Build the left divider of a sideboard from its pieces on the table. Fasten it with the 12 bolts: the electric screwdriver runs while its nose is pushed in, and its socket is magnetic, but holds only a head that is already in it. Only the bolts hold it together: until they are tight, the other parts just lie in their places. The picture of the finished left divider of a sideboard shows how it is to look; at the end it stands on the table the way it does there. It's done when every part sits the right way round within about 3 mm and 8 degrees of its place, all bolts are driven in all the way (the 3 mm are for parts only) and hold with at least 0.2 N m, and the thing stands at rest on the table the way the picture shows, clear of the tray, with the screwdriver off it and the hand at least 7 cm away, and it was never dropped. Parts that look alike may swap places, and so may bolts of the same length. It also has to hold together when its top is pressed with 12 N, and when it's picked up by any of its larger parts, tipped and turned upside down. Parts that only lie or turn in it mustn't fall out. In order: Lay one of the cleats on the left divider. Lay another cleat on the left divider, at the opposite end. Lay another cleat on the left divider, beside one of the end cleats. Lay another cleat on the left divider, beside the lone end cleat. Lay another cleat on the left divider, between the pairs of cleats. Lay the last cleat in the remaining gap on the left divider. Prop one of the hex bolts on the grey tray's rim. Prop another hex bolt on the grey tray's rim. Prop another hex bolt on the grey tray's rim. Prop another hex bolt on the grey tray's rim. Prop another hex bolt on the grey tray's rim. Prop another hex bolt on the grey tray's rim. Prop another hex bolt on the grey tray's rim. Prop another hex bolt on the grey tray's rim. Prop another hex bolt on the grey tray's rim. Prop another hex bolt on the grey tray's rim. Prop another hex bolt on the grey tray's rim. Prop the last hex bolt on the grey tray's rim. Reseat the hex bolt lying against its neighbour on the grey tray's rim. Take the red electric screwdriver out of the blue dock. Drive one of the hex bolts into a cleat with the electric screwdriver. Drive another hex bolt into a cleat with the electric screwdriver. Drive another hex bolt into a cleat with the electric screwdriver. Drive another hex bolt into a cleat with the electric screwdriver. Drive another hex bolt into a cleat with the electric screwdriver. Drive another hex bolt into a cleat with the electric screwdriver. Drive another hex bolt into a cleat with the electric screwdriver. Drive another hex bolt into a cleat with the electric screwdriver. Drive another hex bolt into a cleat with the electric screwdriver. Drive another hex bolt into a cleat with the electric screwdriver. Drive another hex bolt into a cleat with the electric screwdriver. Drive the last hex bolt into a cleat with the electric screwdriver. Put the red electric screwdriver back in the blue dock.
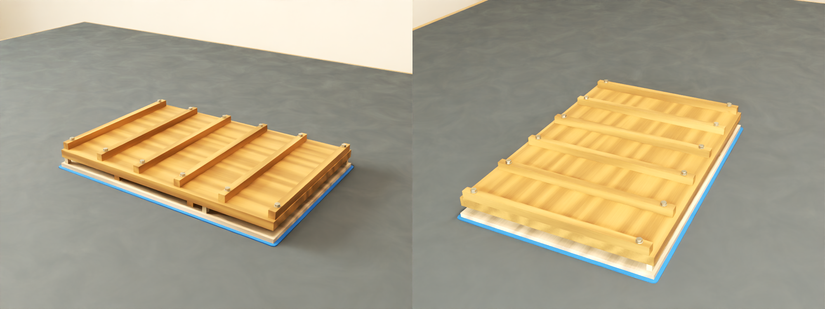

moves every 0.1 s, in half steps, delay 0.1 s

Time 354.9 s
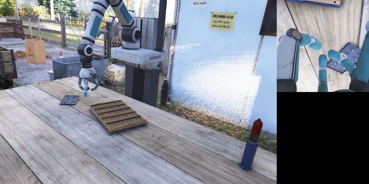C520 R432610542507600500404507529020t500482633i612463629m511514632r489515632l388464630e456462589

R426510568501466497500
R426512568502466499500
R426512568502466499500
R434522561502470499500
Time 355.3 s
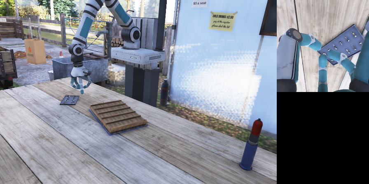C520 R415612557509600503400509502020t500482633i612463629m511514632r489515632l388464630e446464594

R445538550502476499500
R464548531502484499500
R484548514
R498532505
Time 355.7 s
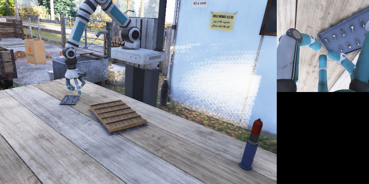C520 R401621569510599506403511481020t500482633i612463629m511514632r489515632l388464630e436470596

R501512502
hold
hold
hold
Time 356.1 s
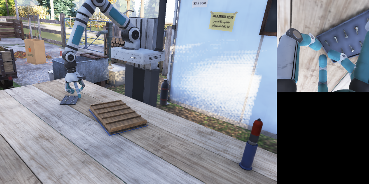C520 R401625569510599506403511480020t500482633i612463629m511514632r489515632l388464630e434474595

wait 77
R501502497
R504512482500498500500
R506522468
R505524471500498500500
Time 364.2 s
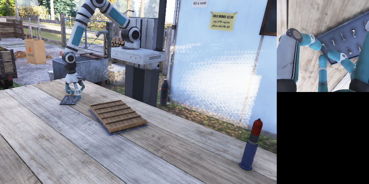C520 R401627566509599507403511480020t500482633i612463629m511514632r489515632l388464630e434475594

R502522480
R502518493
R502514499
R502508499
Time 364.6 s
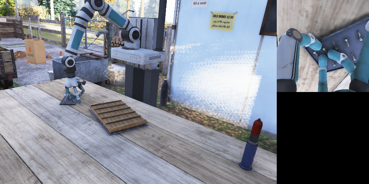C520 R401632563510599507403511479020t500482633i612463629m511514632r489515632l388464630e433480590

R500504500
R501504502
hold
Rm500501501
hold
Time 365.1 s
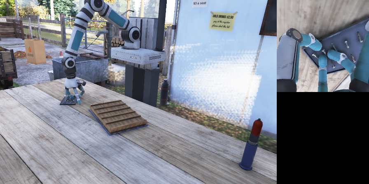C520 R401633562509599507403510479019t500483632i612463629m511514632r489515632l388464630e432481589

Rt500499501
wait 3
R503500503m500502502
R503498503
hold
Rt500499501
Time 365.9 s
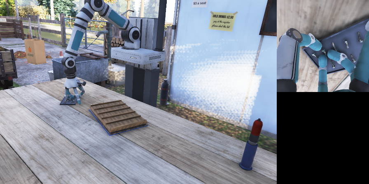C520 R402633562509599507403510479020t500482633i612463629m511515633r489515632l388464630e432480589

Rt500499501
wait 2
Rm499501500
Rt500504500m497497500r502497500
Rt500505500m497496500r503496500
Rt500505500m497495500
Rt500505500m497495500r503496500
Rt500505500m497496500r503496500
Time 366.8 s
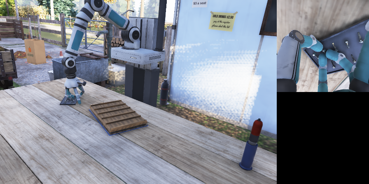C520 R402633563509599507403511479012t500486633i612463629m508511633r491512633l388464630e432480589

Rt500505500m497496500r503496500
Rt500505500m500501500r502498500
Rt500501499m499499499r501499499
R501496502t500501498i497501503m498499498r502499498l503501503
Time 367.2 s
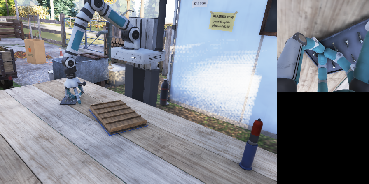C520 R402633562509599507403511479004t500491633i612463629m506508633r493508633l388464630e432480589

R501478502i494502505l505501504
R503462509499500503500t500502498m497497498r503498498l505501505
R509470533494500508500t500502499i495502504
R514488554491500511500i495502504l504501503
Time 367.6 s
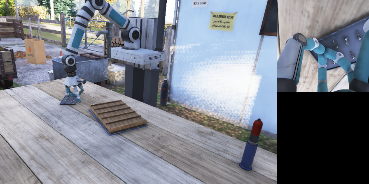C520 R402629563509599506403510479003t500492632i608465634m506508633r493508633l392465633e434477591

R512498555491500511500t500501500
R510500541492500509500i496501503
R505500521l503501502
Rl503501502
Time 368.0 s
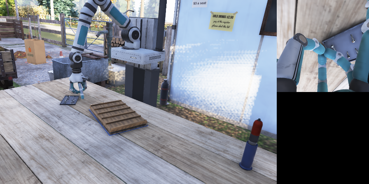C520 R404628573501600500402501479002t500493632i603467637m506507633r493507633l395466636e435471597

hold
hold
Rm497499498
hold
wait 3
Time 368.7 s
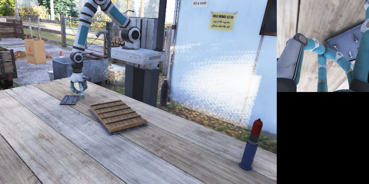C520 R404628574500600500402500479002t500493632i602467638m506507633r493507633l398467638e435471597

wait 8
R502500499m496500499
R508504487
R516510473m496500498
R513514477
R509516489
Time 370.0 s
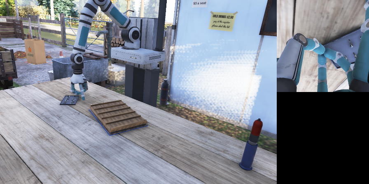C520 R407629570500600500402500479002t500493632i602467638m506507633r493507633l398467638e436472595

R504512499
R501508502
R501504502
R501502502
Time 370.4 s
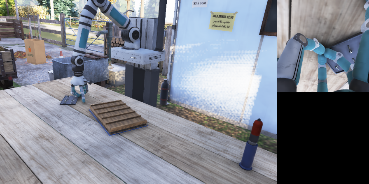C520 R407632569500600500402500479002t500493632i602467638m506507633r493507633l398467638e435474592

R501502502r504498497
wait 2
Rr504499498
hold
Rm497500499r503499498
Rm499500499r501500499
Rt500499500m500501500r499500500
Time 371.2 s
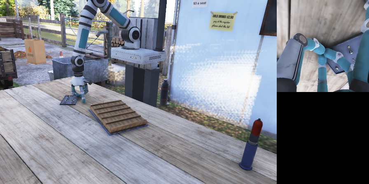C520 R407632569500600500402500479002t500493632i602467638m506507632r493507633l398467638e435475592

Rr500501500
Rt500498500m501501500r499501500
Rr499502500
Rt500497500m502503500r498503500
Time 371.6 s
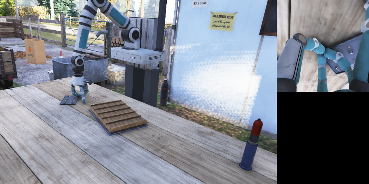C520 R407632569500600500402500479003t500492632i602467638m506507632r492508632l398467638e435475592

Rt500493501i502499498m505507501r496506501l497499498
Rt500493501i506498495m505508501r497507501l493498495
Ri508497493m504507501l492497494
Rt500497500i508498494l493498494
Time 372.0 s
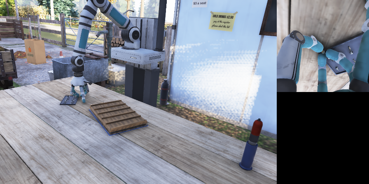C520 R407633569500600500402500479014t500486633i604466636m510512632r490512632l396466636e435475592

Rr499503501l495499496
Ri504499497
Rm499499500l496499496
Rl497499497
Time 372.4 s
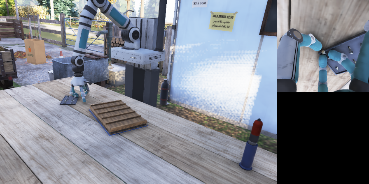C520 R407633569500600500402500479020t500483633i612464630m512516632r489515632l390464632e435475592

Rm498498500
hold
hold
Rr499501502
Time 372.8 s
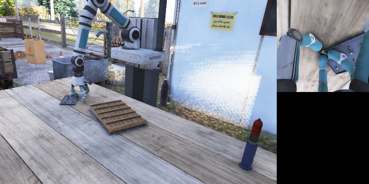C520 R407633569500600500402500479020t500483632i613463629m511515633r489515632l389464631e435475592

Rm500499500
hold
hold
Rm500498499
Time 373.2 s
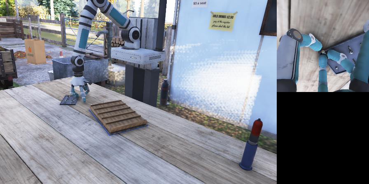C520 R407632569500600500402500479019t500483632i613463629m510514633r489515632l389464631e435475592

hold
hold
hold
hold
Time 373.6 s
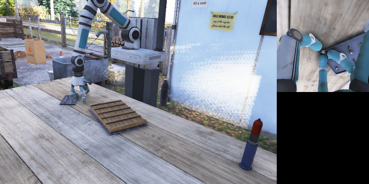C520 R407632569500600500402500479019t500483632i613463629m510514633r489515632l389464631e435475592

hold
hold
hold
hold
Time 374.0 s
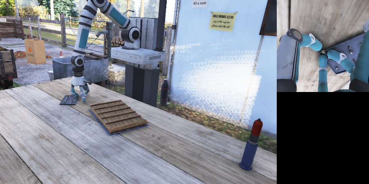C520 R407632569500600500402500479019t500483632i613463629m510514633r489515632l389464631e435475592

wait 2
R501498502t500499500r499502502
R501482502
R502460499
R498452494500480500500m500501500r500500499
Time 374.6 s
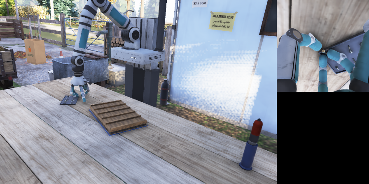C520 R407631569500600500402500479020t500482633i613463629m510513632r489516634l389464631e436473593

R496458489500450500500r501498499
R494472483500428500500
R494488481500414500500
R494500481502406499500r500499499
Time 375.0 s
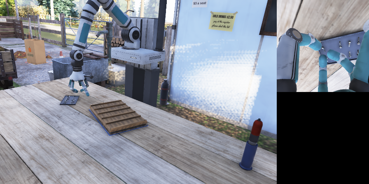C520 R406623566500600500414500448020t500482633i613463629m510514632r489515633l389464631e440468595

R492502482502406499500
R492502482501406497500
R494502481502404499500
R494504481502404499500
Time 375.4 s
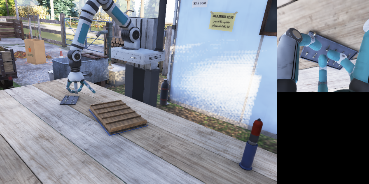C520 R405623562501600501469501405019t500482633i613463629m510514633r489514632l389464631e440470593

R493502479500406500500
R493502479501406502500
R491502480501404502500
R494502481503406501500
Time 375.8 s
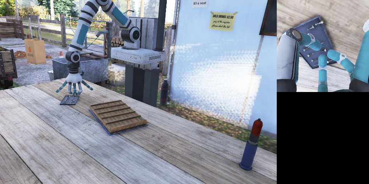C520 R403624557499600502541503409020t500482633i613463629m510514633r489514632l389464631e440472590

R494502481501406502500
R493500479501406502500
R494502481501406502500
R495502485500416500500
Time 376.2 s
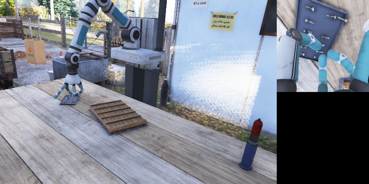C520 R401625552496600502591504458020t500482633i613463629m510514633r489514632l389464631e440474588

R494500487500432500500
R496500493498458501500
R499500498498484501500
hold
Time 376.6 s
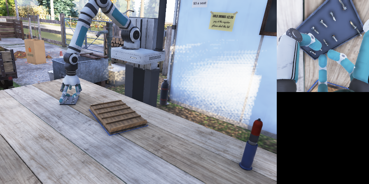C520 R400625549495600499600505508020t500482633i613463629m510514633r489514632l389464631e440475587

R501498502500500500500
hold
hold
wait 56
R498504513
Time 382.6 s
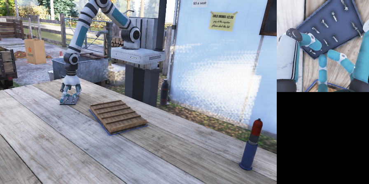C520 R400625549495600499599505509020t500482633i613463629m510514633r489514632l389464631e440475587

R498514530500498500500
R498522537
R496524531500498500500
R498522520
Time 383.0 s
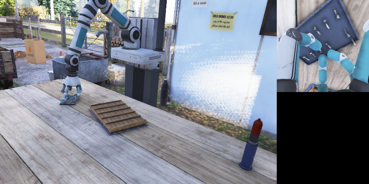C520 R399629555495600499599505510020t500482633i613463629m510514633r489514632l389464631e438476588

R501516508
R501510502
R500508500
R501506502
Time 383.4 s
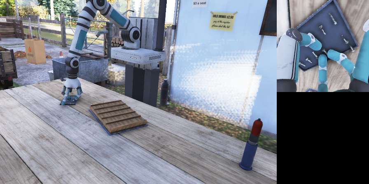C520 R399633556495600500599505511020t500482633i613463629m510514633r489514632l389464631e436478587

R501502502
R499502503
Rm501501500
Rr500501501
Rm501501501
hold
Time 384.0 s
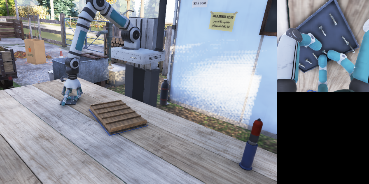C520 R399633556496600500599504511020t500482633i613463629m510514632r489514632l389464631e435479587

Rr500501501
R501500502
hold
R501498502m501500501
Rr500500501
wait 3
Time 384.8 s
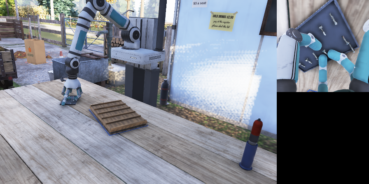C520 R399633556495600500599505511020t500482633i613463629m511515633r489515633l389464631e435479587

hold
Rt500502500m499498500r502498500
Rt500505500m496496500r503495500
hold
Rt500505500m496496499r503495499
Rt500505500m497495499r503495499
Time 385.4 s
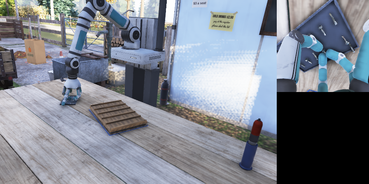C520 R399633556495600500599505511011t500486633i613463629m508511633r492511633l389464631e435479587

Rt500505500m497495500r504496500
Rt500505500m500501500r504496500
Rt500501500m500502500r505496502
Rt500501498m498499498r502500498l499499499
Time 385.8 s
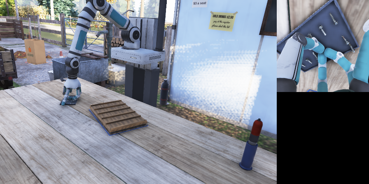C520 R399633556495600500599505511003t500491633i613463629m507508633r494507633l389464631e435479587

Rt500501498i497501502m496497498r501501498l501500501
Ri496501504r501501498l503501502
Ri496501504r501501499l504501503
Ri494502505l503501503
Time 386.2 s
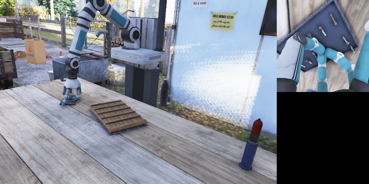C520 R399633556495600500599505511002t500492632i610464631m507508633r494505632l390464631e435479587

Ri496501503l506502504
Rl506502504
Ri502499498l504501503
Rl502501502
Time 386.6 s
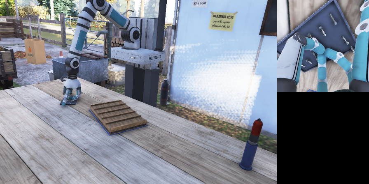C520 R399633556495600500599505511002t500492632i602467638m507508633r494505632l397467637e435479587

R501484502498506501500
R501462504498516501500
R503460509500542500500r503500499
R505476513501570497500
